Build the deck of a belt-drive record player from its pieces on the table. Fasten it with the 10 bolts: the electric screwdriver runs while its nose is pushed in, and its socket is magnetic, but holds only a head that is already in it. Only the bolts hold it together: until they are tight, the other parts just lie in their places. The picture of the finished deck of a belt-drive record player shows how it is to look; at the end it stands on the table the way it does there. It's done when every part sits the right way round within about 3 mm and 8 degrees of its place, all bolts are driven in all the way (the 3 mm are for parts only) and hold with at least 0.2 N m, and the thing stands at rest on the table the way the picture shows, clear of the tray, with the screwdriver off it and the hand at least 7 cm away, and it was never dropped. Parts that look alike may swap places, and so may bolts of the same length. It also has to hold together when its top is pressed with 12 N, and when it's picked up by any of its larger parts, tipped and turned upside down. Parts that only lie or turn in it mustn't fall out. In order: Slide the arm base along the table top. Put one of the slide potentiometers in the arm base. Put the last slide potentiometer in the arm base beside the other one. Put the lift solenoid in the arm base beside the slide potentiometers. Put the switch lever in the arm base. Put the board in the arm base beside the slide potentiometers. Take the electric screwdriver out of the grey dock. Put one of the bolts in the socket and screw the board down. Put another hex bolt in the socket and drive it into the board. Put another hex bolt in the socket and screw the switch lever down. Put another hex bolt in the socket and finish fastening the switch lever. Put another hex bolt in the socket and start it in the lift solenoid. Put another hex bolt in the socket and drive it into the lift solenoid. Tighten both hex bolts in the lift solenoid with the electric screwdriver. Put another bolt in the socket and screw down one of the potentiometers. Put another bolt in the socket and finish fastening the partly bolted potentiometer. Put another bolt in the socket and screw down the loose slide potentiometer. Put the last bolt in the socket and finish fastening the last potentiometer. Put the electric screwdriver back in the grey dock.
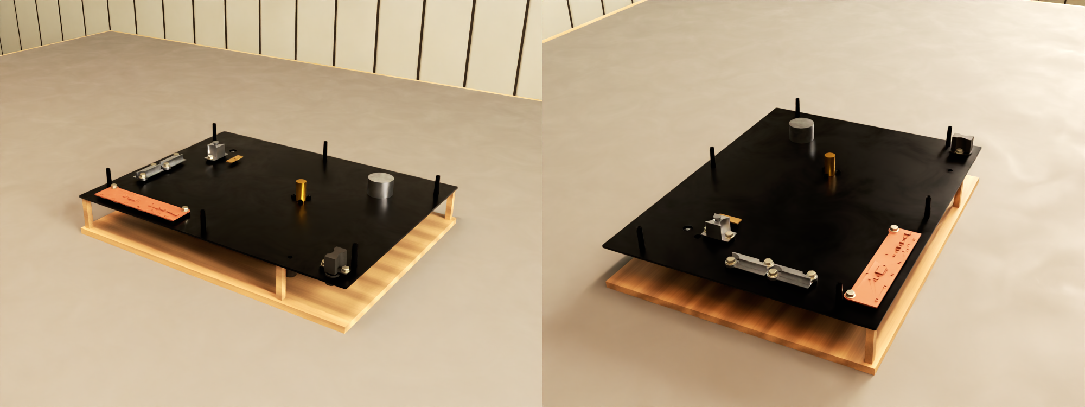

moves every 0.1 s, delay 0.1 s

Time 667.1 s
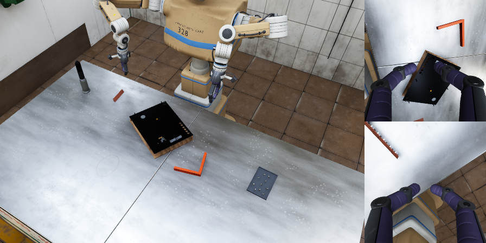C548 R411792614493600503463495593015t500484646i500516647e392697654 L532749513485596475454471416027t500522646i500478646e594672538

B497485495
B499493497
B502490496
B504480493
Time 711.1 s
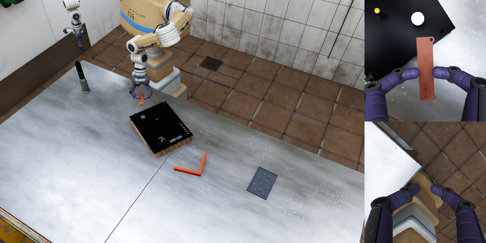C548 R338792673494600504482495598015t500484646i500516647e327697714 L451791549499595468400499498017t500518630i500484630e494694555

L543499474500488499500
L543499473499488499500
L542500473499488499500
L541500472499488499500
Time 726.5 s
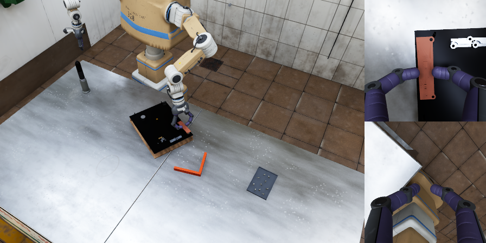C548 R339792673493600504482495598015t500484646i500516647e327698715 L503803512518593470414500448016t500518630i500484630e529707556

hold
hold
hold
hold
hold
hold
hold
hold
hold
hold
hold
hold
hold
hold
hold
hold
hold
hold
hold
hold
hold
hold
hold
hold
hold
hold
hold
hold
Li500508496
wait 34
L500498501501500500500
L500500502506501504500
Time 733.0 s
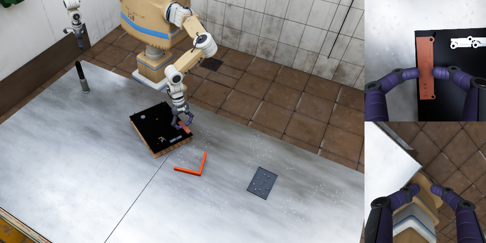C548 R339792673493600504482495598015t500484646i500516647e327698715 L503803512518594470414500448016t500518630i500484630e529707556

L499501502510501507500e504506501
L500500501508501505500
L500499501
hold
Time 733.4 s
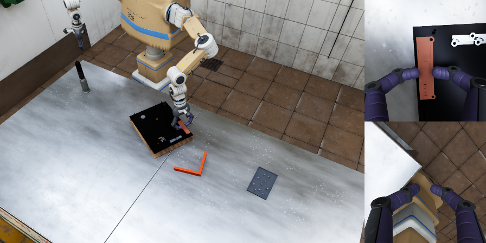C548 R339792673493600504482495598015t500484646i500516647e327698715 L503804512512597480414500450016t500518630i500484630e530709556

hold
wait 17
L500499501
L501499501e500505500
Re500499498
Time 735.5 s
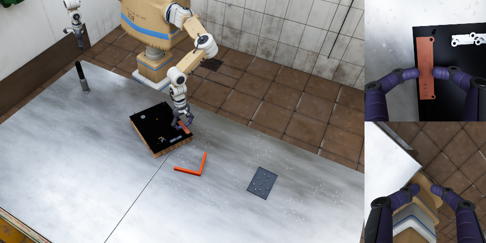C548 R339792673493600504482495598015t500484646i500516647e327698715 L503804512512597480414500450016t500518630i500484630e530710556

Le501504500
Re500497497
L501500503
hold
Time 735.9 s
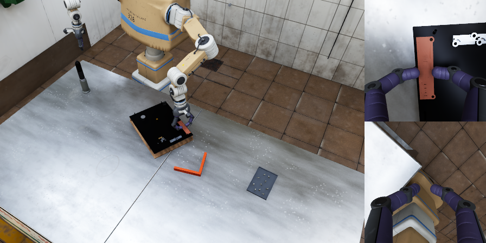C548 R339792673493600504482495598015t500484646i500516647e327697715 L503804512512597480414500450016t500518630i500484630e530709556

L500500501
L499498500
L500498500
hold
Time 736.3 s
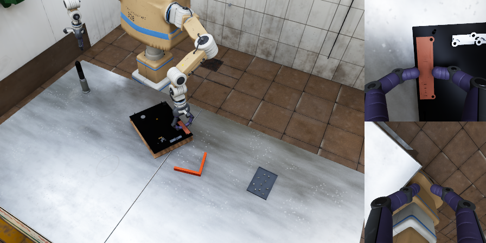C548 R339792673493600504482495598015t500484646i500516647e327698715 L503804512512597480414500450016t500518630i500484630e530710556

L501498501
L501498502
hold
L500499502t500496498
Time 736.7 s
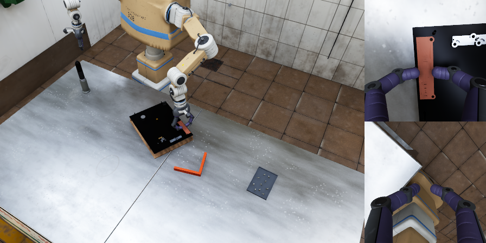C548 R339792673493600504482495598015t500484646i500516647e327698715 L503804512512597480414500450016t500518630i500484630e530710556

hold
L499499501
hold
L501498501
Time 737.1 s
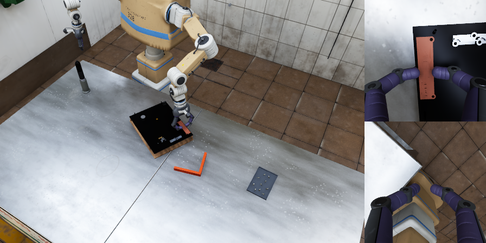C548 R339792673493600504482495598015t500484646i500516647e327698715 L503804512512597480414500450016t500518630i500485630e530710556

hold
hold
hold
hold
hold
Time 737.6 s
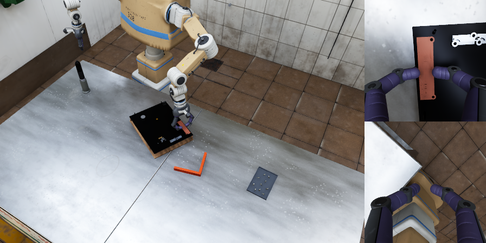C548 R338792673493600504482495598015t500484646i500516647e327698715 L503804512512597480414500450016t500518630i500485630e530710556

hold
Lt500495497
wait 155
Li500507497
hold
hold
hold
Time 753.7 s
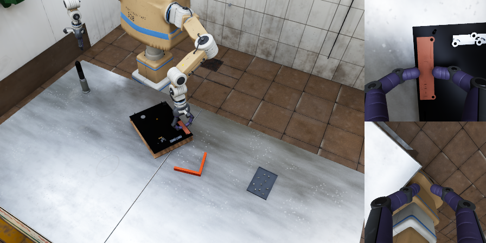C548 R338792673493600504482495598015t500484646i500516647e327698715 L503804512512597480414500450016t500518630i500485630e530710556

hold
hold
Li500507496
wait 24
Lt500497499i500504498
Lt500499500i500501500
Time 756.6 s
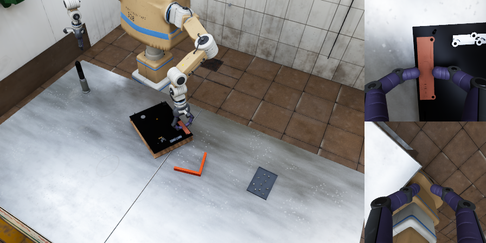C548 R338792673493600504482495598015t500484646i500516647e327698715 L503804512512597480414500450016t500518630i500485630e530710556

Lt500502500i500498500
L500499501t500504500i500496500
Lt500506500i500494500
Lt500503500i500495500
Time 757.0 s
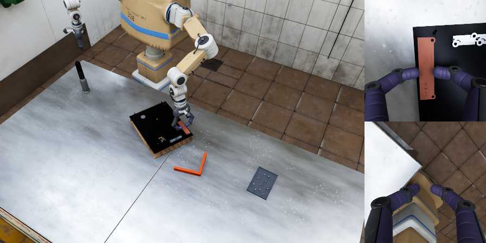C548 R339792673493600504482495598015t500484646i500516647e327698715 L503804512512597480414500450022t500521630i500482631e530710556

hold
hold
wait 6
L500496501
L500491501
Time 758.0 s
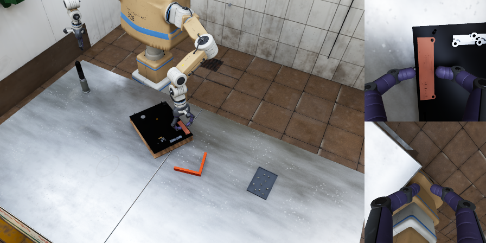C548 R339792673493600504482495598015t500484646i500516647e327698715 L503804512512597480414500450028t500523630i500478631e530710556

L500485501t500502500i500497500
L500479501
L501478502t500503500i500497500
L500481502i500498500
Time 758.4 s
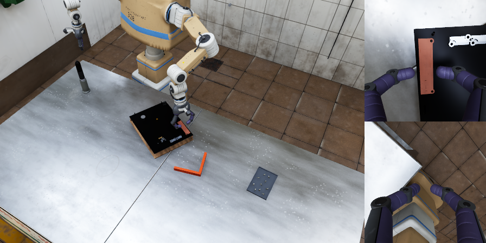C548 R339792673493600504482495598015t500484646i500516647e327698715 L503798512512597479414500450032t500525630i500476631e532707557

L500487501
L500493500
hold
hold
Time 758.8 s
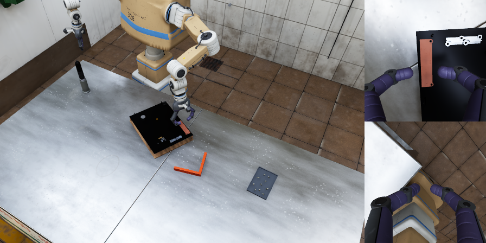C548 R339792673493600504482495598015t500484646i500516647e327698715 L503794512512597480414500450034t500526630i500475631e532706557

hold
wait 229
L500499502
L499504502498500497500
L497510503497501492500
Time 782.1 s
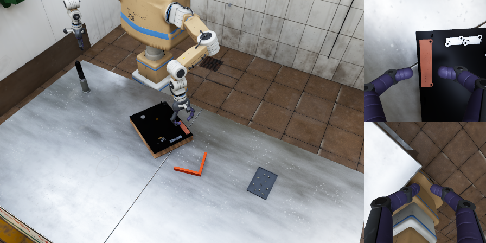C548 R339792673493600504482495598015t500484646i500516647e327698715 L503795512514597479414501450035t500526630i500475631e532706557

L496514503496501490500
L496516503496501491500
L499514502497501494500
L502510500498500497500
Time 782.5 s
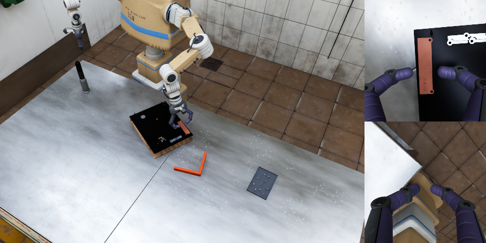C548 R338792673493600504482495598015t500484646i500516647e327698715 L502801512525593474414509451035t500526630i500475631e523709554

L504508499
L503507499
L501504500500500500500
hold
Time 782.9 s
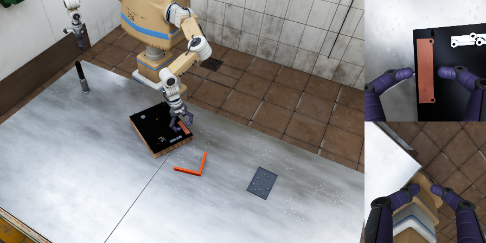C548 R338792673493600504482495598015t500484646i500516647e327698715 L503805511526593473414510450034t500526629i500475631e522710554

hold
L501499502
hold
Lt500501501
hold
hold
Lt500501501
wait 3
Lt500501502
hold
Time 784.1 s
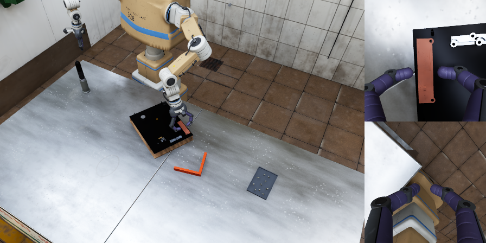C548 R338792673493600504482495598015t500484646i500516647e327698715 L503804512526593473414509450034t500526630i500475631e522710554

Lt500500502i500501500
Lt500496500i500505500
hold
Lt500496500i500505500
Lt500497500i500505500
Li500505500
